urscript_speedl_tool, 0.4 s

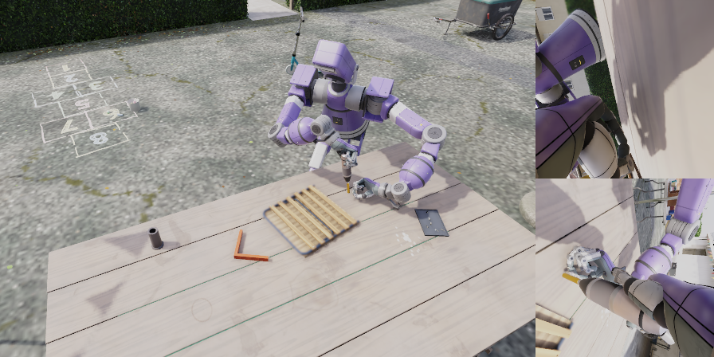R 323 868 1069, 8 61 -78, 96 16 23, 0, tips 70 93 79, 21 39 86, 5 39 74, -12 43 47. L 370 1041 1124, -89 45 -2, 2 1 -100, 0, tips 18 -40 106, 19 -53 107, 7 -43 67, -10 -41 60. Base. Camera 1063, -1 64 76, 100 1 0

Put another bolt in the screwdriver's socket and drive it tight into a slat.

speedl(in_tool([0.000, 0.000, 0.000, 0.00, 0.00, 0.00]), a=5) # right
rq_move(255) # right
set_thumb([0.000, 0.000, 0.000]) # right
set_index([0.000, 0.000, 0.000]) # right
set_middle([0.000, 0.000, 0.000]) # right
set_ring([0.000, 0.000, 0.000]) # right
speedl(in_tool([0.015, 0.000, 0.038, 0.00, 0.00, 0.00]), a=5) # left
rq_move(255) # left
set_thumb([0.000, 0.000, 0.000]) # left
set_index([0.000, 0.000, 0.000]) # left
set_middle([0.000, 0.000, 0.000]) # left
set_ring([0.000, 0.000, 0.000]) # left
set_base([0.000, 0.000, 0.000])
